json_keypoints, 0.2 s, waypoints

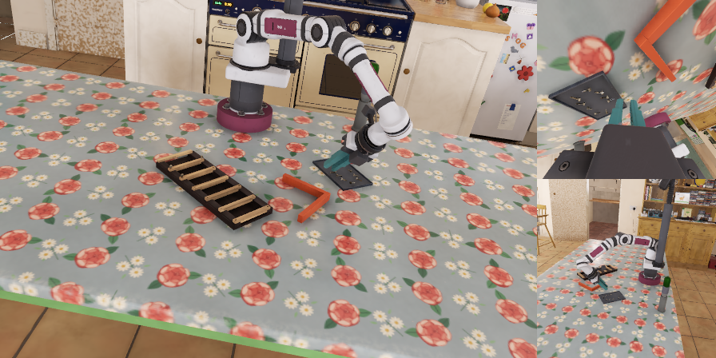R 280 274 48, -46 -44 -77, 24 -90 36, 12. Camera 1395 191 644, -86 -6 -51, -13 98 12
{"arm": {"points": [335.9, 326.6, 140.5, 276.3, 288.7, 42.2, 284.0, 259.8, 53.9]}}

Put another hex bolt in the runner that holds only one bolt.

{"arm": {"points": [307.3, 358.8, 134.6, 241.9, 321.0, 40.0, 257.3, 293.4, 45.8]}}
